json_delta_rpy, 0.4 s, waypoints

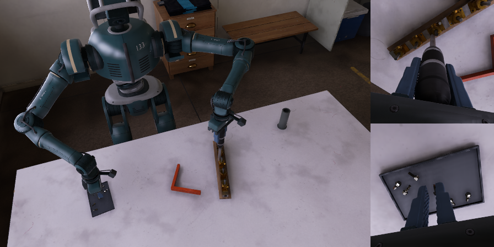R 459 -253 37, 0 0 -100, 100 5 0, 12. L 461 289 202, -2 -1 -100, 50 -87 0, 33. Base. Camera 1198 -37 1123, -67 17 -72, 29 96 -5

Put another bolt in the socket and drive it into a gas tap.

{"right": {"position": {"x": 0.2, "y": 0.3, "z": -0.1}}, "left": {"position": {"x": -0.2, "y": 0.4, "z": -5.3}, "rotation": {"roll": -0.2, "pitch": 0.0, "yaw": 0.0}, "grip": 0.00}, "base": {"forward": 0.0, "left": 0.2, "turn_left": 0.0}}
